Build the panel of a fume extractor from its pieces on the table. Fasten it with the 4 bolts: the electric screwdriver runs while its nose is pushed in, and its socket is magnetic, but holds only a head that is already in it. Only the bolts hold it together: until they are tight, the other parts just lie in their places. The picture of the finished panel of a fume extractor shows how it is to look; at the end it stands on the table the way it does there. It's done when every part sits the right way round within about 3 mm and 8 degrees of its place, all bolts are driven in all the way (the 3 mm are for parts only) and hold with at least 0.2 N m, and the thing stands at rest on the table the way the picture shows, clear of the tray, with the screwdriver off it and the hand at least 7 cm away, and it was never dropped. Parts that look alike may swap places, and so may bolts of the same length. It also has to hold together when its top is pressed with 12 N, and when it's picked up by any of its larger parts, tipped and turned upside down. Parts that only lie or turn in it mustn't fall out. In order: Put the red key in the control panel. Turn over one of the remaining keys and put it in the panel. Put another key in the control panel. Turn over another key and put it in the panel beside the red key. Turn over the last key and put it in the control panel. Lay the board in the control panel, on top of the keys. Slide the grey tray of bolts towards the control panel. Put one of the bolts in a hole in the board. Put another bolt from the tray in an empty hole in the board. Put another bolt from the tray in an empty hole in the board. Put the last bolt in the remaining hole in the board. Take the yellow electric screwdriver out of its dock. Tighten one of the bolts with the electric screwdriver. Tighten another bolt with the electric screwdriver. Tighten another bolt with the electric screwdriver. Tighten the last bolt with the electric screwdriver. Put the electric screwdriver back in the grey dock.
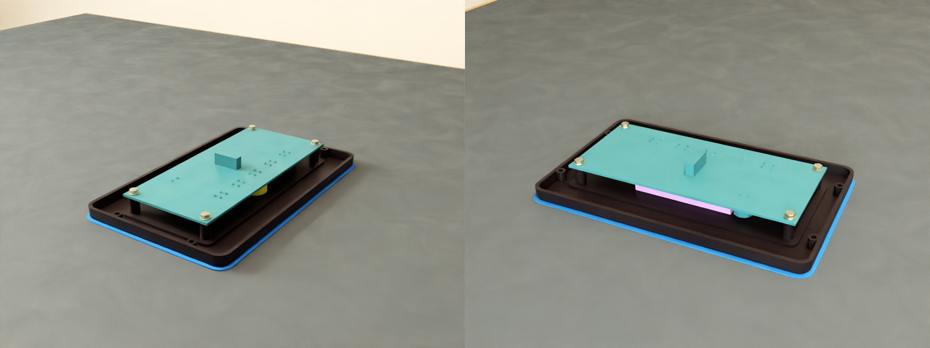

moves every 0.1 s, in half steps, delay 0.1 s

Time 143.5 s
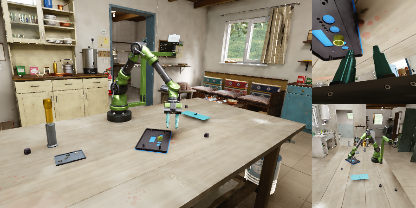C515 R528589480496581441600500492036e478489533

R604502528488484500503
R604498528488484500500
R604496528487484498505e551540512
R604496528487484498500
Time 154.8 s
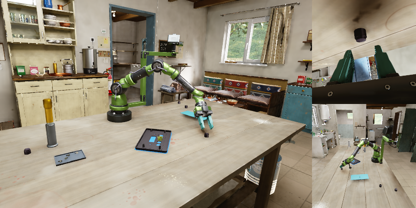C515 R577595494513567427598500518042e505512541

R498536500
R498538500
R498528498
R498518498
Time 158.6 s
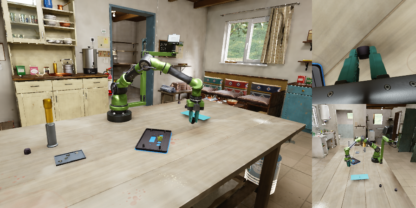C515 R560593517499599516600500506024e489507517

R466504545556506503500
R468508543553506502500
R471514538549506502500
R478524533539504502500
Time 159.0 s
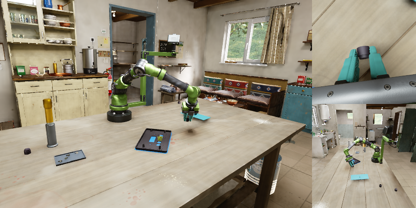C515 R553594527499585553600500502024e483514506

R486536523525502501500
R494542513512502500500
R498540502
R498530498
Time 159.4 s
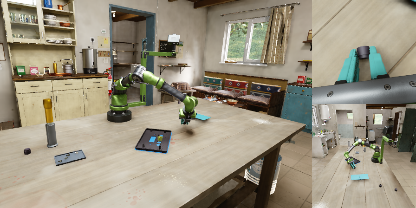C515 R550601531500574567600500500024e481523499

hold
R500504500
R500504500
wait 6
R500504500500498500514
R500504500500498500513
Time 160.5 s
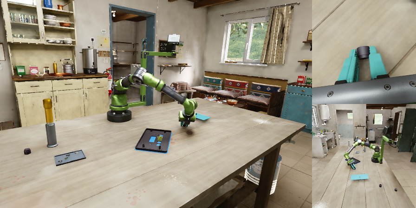C515 R550604531500574567600500500024e482525499

hold
hold
hold
R500500500
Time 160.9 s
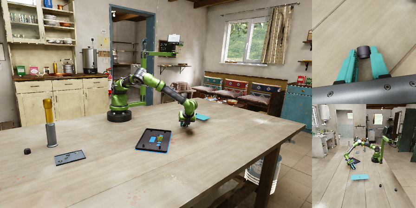C515 R550604531499574567600500501035e482525499

R500498498498502500500
R500496498492502500500
R502494498482500500500
R502494498465498501500
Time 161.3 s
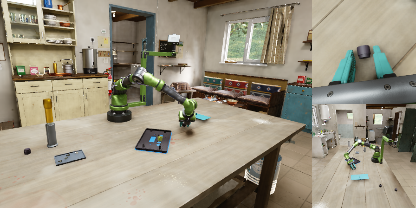C515 R550604531500576565600500500037e482524499

R502494498453500501500
R500494500447500498500
R498496502445500499500e512432569
R498500502443500499500
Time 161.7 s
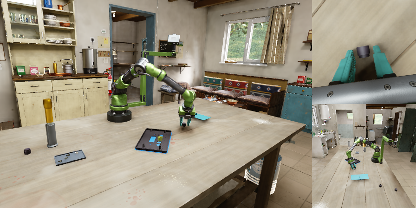C515 R550603530500592539600500500037e483510509

R501500504443500499500
R501498504443500499500
R501498504443500501500
R501498504443500501500
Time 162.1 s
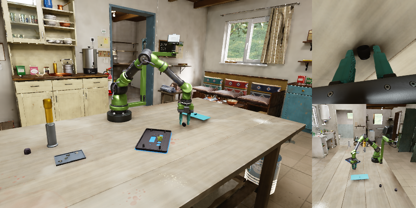C515 R550603531500600497600500500037e488499527

R501498504443500499500e531496584
R500496502443500499500
R500496502443502499500
R499498504445502501500
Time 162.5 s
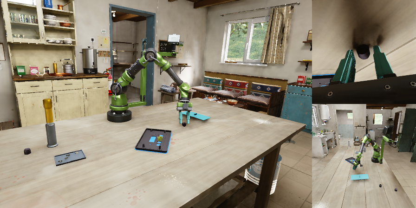C515 R551602532500590456600500501037e494497546

R499498504451500500500
R501498504465500499500
R500500502480500500500
hold
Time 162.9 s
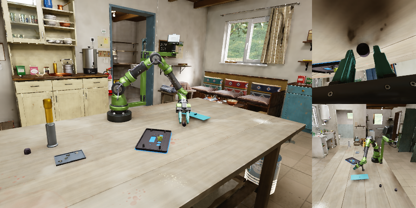C515 R551601533500570428600500500037e501503560

R500500500498500500500
hold
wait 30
R498504500
R498508500
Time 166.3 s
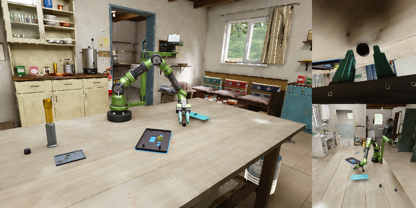C515 R551601533500567426600500500037e502504562

R498510498
R500510498
hold
R500502500
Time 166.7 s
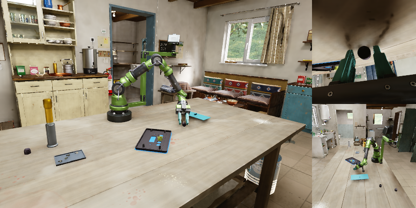C515 R550603532500567426600500500037e503505562

R500500500500500500463
hold
hold
hold
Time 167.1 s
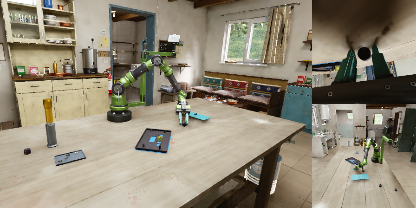C515 R550604532500567426600500500025e503505562

hold
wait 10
R500496500
R500490502502500500500
R498478502504500499500
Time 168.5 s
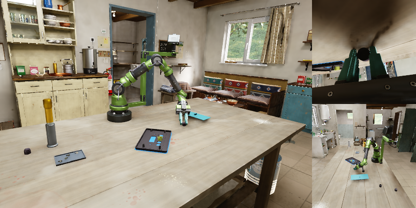C515 R550603532500567426600500500024e503505562

R498468500508500500500
R494462489515500501500
R486462478522502500500
R474470462533504500500
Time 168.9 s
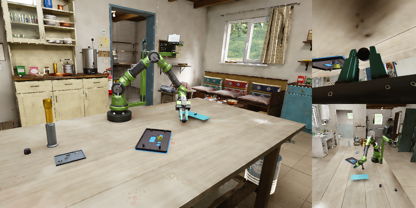C515 R549596531500573432600500500024e498499559

R466478450539504500500
R457488435545504499500
R453494426551506498500
R452498422553508498500
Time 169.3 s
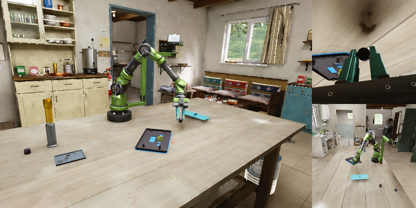C515 R541592519499590457600500497024e485490546

R452500422553506498500
R449500420553506498500e443510409
R449500418552506496500
R447502419552506496500
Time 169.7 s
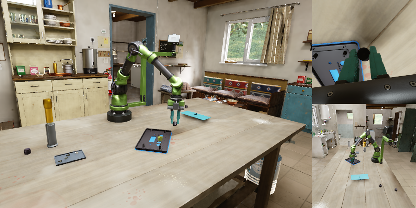C515 R531592503500600494600500492024e472488528

R447502419552506496500
R448500421552506494500
R450498424552506494500
R453498430550504494500
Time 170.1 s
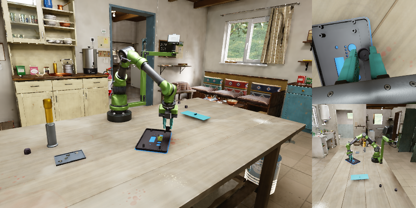C515 R519592485505594533599500486024e463498509

R455502436546504493500
R461510447538504495500
R471518459530502496500
R483520475520502498500
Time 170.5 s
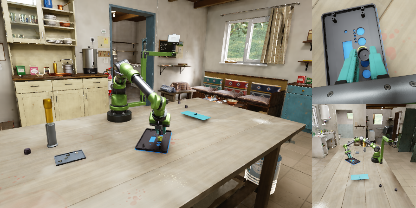C515 R511593473510579560599500483024e459514494

R491520485510502498500
R496518493504500499500
R499514496
hold
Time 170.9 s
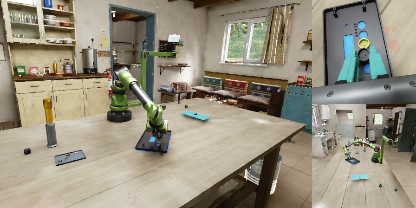C515 R509597470512574566598500483024e460524489

R500502500
hold
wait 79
R500504500
R500510502
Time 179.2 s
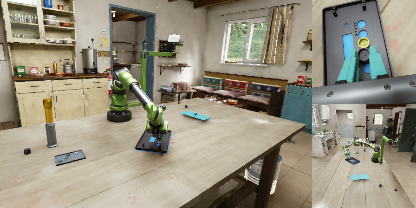C515 R509597469511574566598500483024e460524489

R500514502
R500516502
R500514502e495510495
R500512502
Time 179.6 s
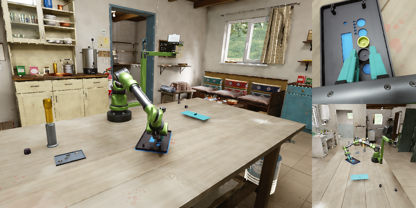C515 R509600470511574566598500483024e460526489

R500512500
R500510502
hold
hold
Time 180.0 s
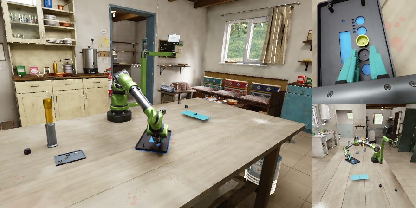C515 R509602470512574566598500483024e459527488

R498502502
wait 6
R498502502500500502514
R498502502500500502508
hold
hold
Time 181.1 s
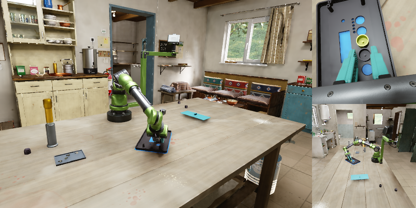C515 R509603470511574566598500482035e459527488

hold
hold
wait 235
R500494500
R502486498
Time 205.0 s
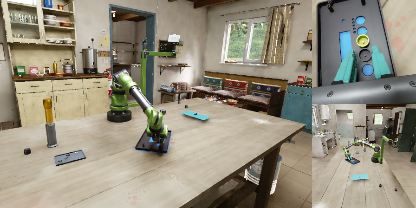C515 R509603470511574566598501482032e459527488

R502474498
R502464502500498500504
R508454509498492500500
R516452517496484499500
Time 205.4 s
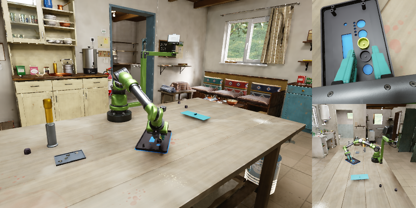C515 R509598470511575566599501483032e459524489

R526462529492474500500
R537476542488466500507
R549488551486456501500
R555498560484450499504
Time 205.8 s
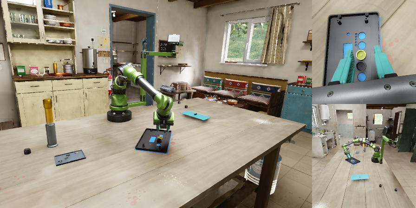C515 R515589476500578562600500501039e465518494

R558502566483446497500
R556500566485446495503
R556498568484446493500e542486537
R557498570486446491504
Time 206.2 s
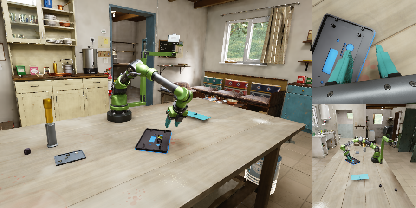C515 R527589490479585548592500539046e477514501

R557500572485448489500
R553500573487448488503
R552500575489446488500
R552500577489446486503
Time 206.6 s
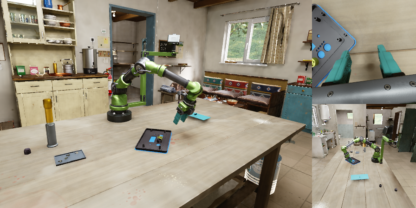C515 R539589505471591528570500572053e485511510

R551502580491448484500
R551500582493448483504
R547500584495448483500e524494536
R546500589496446482503
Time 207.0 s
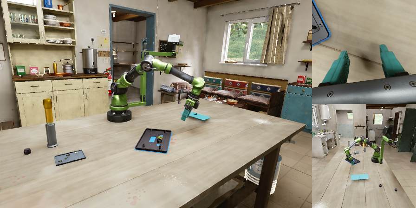C515 R550589522474596510536500593060e492508520

R544498587496446482500
R542496588499448484504
R536500591501448484500
R531504594503446483503e513502522
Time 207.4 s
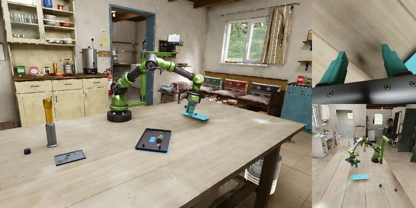C515 R559589541484599499497500600067e496507528

R528500598505446483500
R528496600507448482504
R529498604509448484500
R527502607509446486503
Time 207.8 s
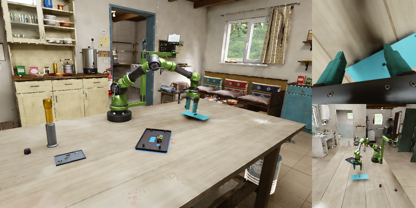C515 R566589562497600498458501591074e499508533

R525502605511446485500
R520500602514448487503
R516498603514448489500
R513496606514446489504e525530526
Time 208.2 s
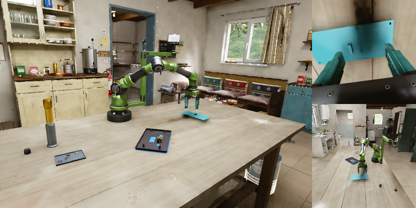C515 R571589585506600507426500567080e504511540

R509494606516446491500
R504496603517448493503
R500498604517448495500
R496500603518448496504
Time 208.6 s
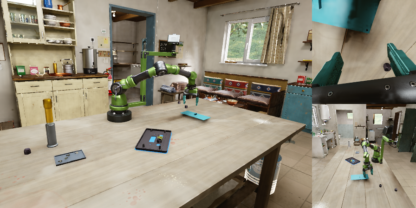C515 R573588607507597521406500533087e510518547

R496502605518446498500
R500502602518448498500
R498508592516454499500
R493512579512460500503
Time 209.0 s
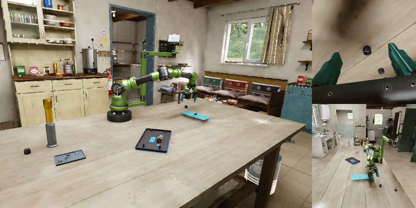C515 R573588630497594535400499494091e515527560

R493516558511470502500
R495518538508480500500
R498516519
R499510506500498500500
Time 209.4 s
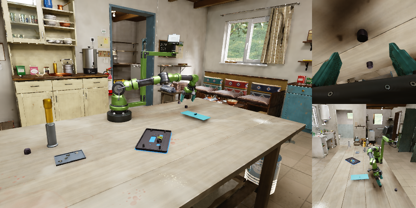C515 R571592643488591540404500471094e516536573

hold
R502502500500500500500
hold
hold
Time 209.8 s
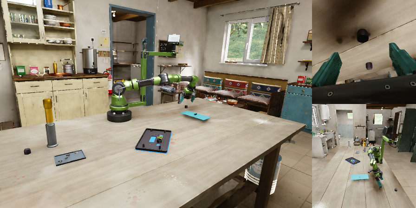C515 R571593644487591540405500470094e516537574

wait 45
R500502498
R500508498
R500516498
R498530498
R499540496
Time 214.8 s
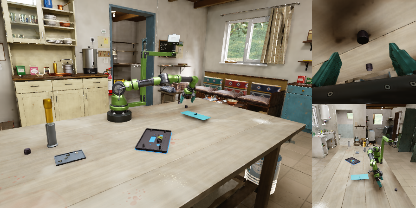C515 R571595644487591540405500470094e516538574

R499538496
R499530496
R500518498
R500508500
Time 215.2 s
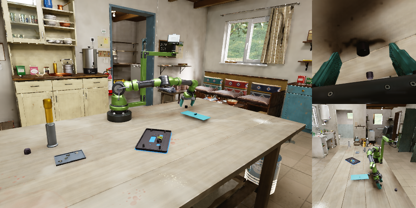C515 R571602643487591540405500470094e517541572

R500504502
hold
R500500500
R500498500500500500460
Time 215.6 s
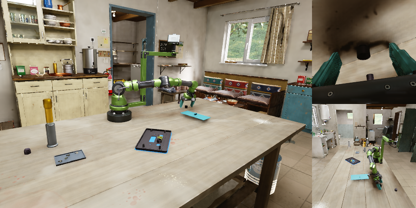C515 R571604643487591540405500470094e517542572

R500498500500500500460
R500500500500500500460
R500500500500500500460
R500500500500500500460e502508498
R500500500500500500460
